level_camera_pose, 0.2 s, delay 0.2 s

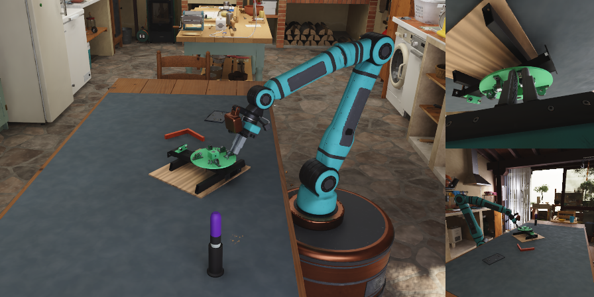R 55 744 1560, -42 86 -28, 54 -1 -84, 10. Base. Camera 846, 0 43 90, 100 -1 0
R514686640458586472554499416010 B500500500

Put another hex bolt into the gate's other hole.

R514685641458586472554499416010
